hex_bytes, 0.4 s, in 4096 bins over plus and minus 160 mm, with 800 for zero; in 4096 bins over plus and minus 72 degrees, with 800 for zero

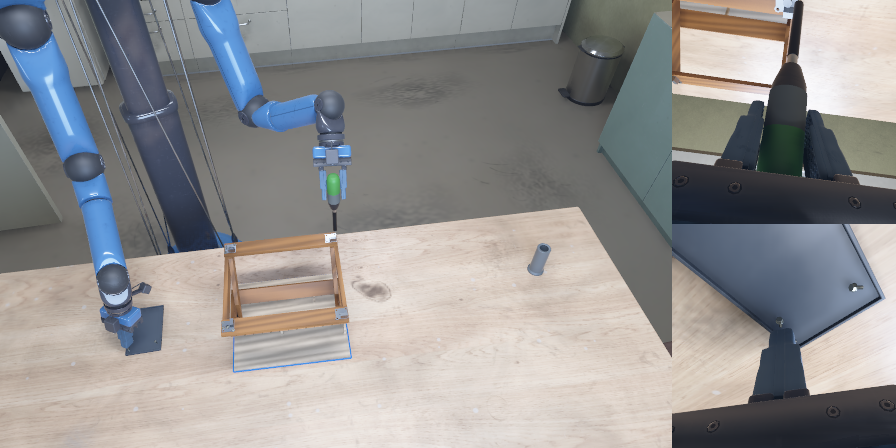R -609 1263 723, -10 97 -24, 93 1 -36, 0. L -32 935 947, 3 76 -65, 100 0 4, 38. Base. Camera 2051, -2 74 67, 100 3 0

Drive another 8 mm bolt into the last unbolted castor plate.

800800800800800800FFF81E7FB825800800800B23800800800
